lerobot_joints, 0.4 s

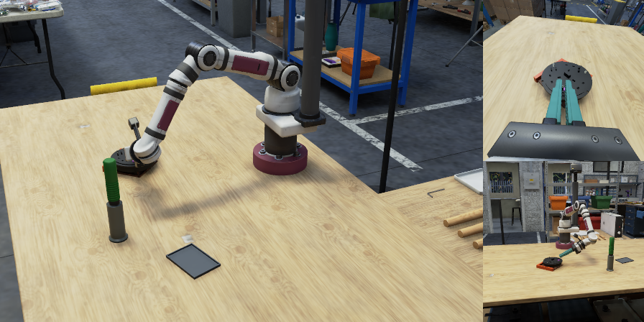R joints -14 63 84 -89 91 -60, 439 -102 835, -3 -89 -45, -100 3 0, 6. Camera 764 1471 1605, -35 -82 -45, -92 40 -1
{"j1.pos": -14.3, "j2.pos": 62.6, "j3.pos": 83.7, "j4.pos": -88.6, "j5.pos": 91.2, "j6.pos": -60.3, "grip.pos": 8}

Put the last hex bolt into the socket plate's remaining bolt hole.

{"j1.pos": -14.2, "j2.pos": 63.8, "j3.pos": 83.5, "j4.pos": -89.3, "j5.pos": 90.8, "j6.pos": -59.4, "grip.pos": 0}
